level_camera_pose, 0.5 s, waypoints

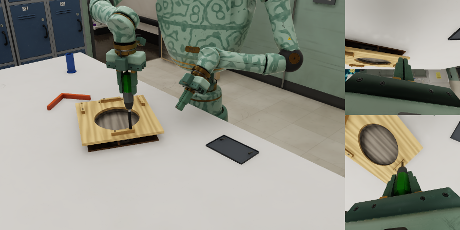R -139 443 1028, 0 100 0, 96 0 -27, 30. L 27 554 1134, -53 70 -48, 53 -16 -83, 2. Base. Camera 1402, 0 46 89, 100 0 0
R465611507500600500596500473030 L507639533447570452553484417002 B500500500

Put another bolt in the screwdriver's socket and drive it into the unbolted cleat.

R465612507500600500596500473016 L507639533447570452553484417000
